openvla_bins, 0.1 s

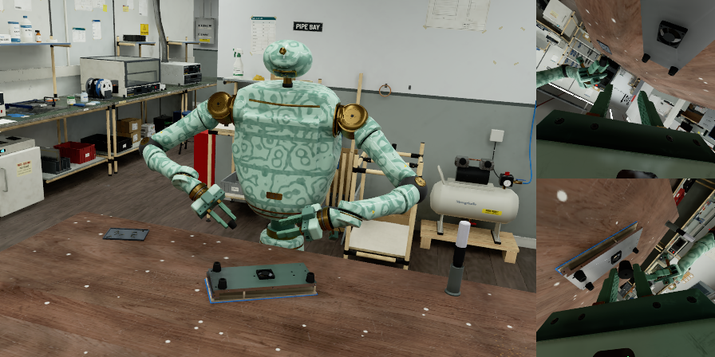R -128 139 1602, 72 66 -23, 70 -66 30, 26. L 43 150 1473, -91 23 33, -15 58 -80, 44. Base. Camera 1515, 5 -96 -29

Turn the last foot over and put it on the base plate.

135 125 117 138 150 106 46 123 124 129 116 124 149 102 128 128 128
